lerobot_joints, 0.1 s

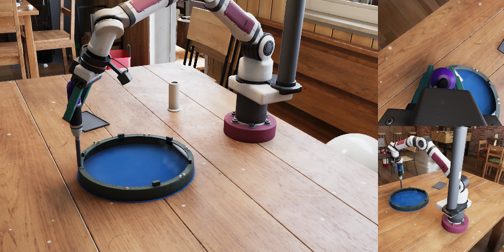R joints -14 48 61 -44 69 50, 579 51 187, 32 -30 -90, -69 -72 0, 30. Camera 787 1018 585, -44 -80 -41, -88 47 3
{"j1.pos": -13.9, "j2.pos": 47.8, "j3.pos": 61.3, "j4.pos": -44.3, "j5.pos": 69.2, "j6.pos": 49.8, "grip.pos": 38}

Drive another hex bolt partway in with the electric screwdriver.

{"j1.pos": -13.8, "j2.pos": 48.1, "j3.pos": 61.7, "j4.pos": -44.1, "j5.pos": 68.5, "j6.pos": 50.2, "grip.pos": 0}
